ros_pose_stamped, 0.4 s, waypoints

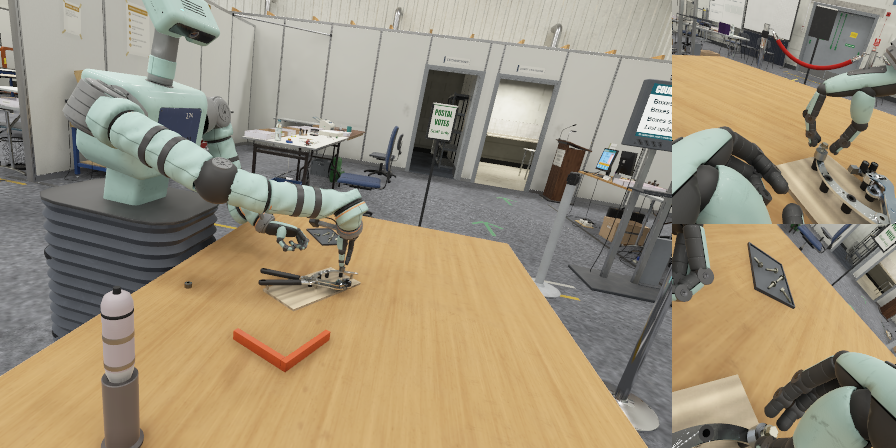R 614 -16 51, 0 0 -100, 8 100 0, 14, tips 13 26 104, 20 53 106, 5 53 106. L 487 -16 53, 61 -61 -50, -70 -71 0, 5, tips 15 -27 90, 15 -52 91, 5 -37 62. Base. Camera 739 -944 449, -16 94 -30, 97 21 14
right_pose: {position: {x: 0.6136, y: -0.0156, z: 0.0514}, orientation: {x: -0.041, y: -0.999, z: -0.001, w: 0.003}}
right_gripper: {position: 0.0143}
right_thumb: {thumb_x: 0.0127, thumb_y: 0.0260, thumb_z: 0.1042}
right_index: {index_x: 0.0201, index_y: 0.0529, index_z: 0.1056}
right_middle: {middle_x: 0.0052, middle_y: 0.0529, middle_z: 0.1055}
left_pose: {position: {x: 0.4868, y: -0.0162, z: 0.0534}, orientation: {x: 0.802, y: -0.330, z: 0.461, w: 0.189}}
left_gripper: {position: 0.0050}
left_thumb: {thumb_x: 0.0149, thumb_y: -0.0268, thumb_z: 0.0900}
left_index: {index_x: 0.0149, index_y: -0.0519, index_z: 0.0913}
left_middle: {middle_x: 0.0055, middle_y: -0.0368, middle_z: 0.0621}
base: {forward: 0.0000, left: 0.0000, turn_left: 0.000}

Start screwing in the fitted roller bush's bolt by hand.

right_pose: {position: {x: 0.6138, y: -0.0159, z: 0.0512}, orientation: {x: -0.042, y: -0.999, z: 0.000, w: 0.002}}
right_gripper: {position: 0.0051}
right_thumb: {thumb_x: 0.0127, thumb_y: 0.0300, thumb_z: 0.1052}
right_index: {index_x: 0.0201, index_y: 0.0469, index_z: 0.1056}
right_middle: {middle_x: 0.0052, middle_y: 0.0469, middle_z: 0.1055}
left_pose: {position: {x: 0.4869, y: -0.0162, z: 0.0533}, orientation: {x: 0.802, y: -0.330, z: 0.461, w: 0.189}}
left_gripper: {position: 0.0048}
left_thumb: {thumb_x: 0.0150, thumb_y: -0.0268, thumb_z: 0.0900}
left_index: {index_x: 0.0147, index_y: -0.0521, index_z: 0.0914}
left_middle: {middle_x: 0.0055, middle_y: -0.0368, middle_z: 0.0622}
base: {forward: 0.0000, left: 0.0002, turn_left: 0.000}
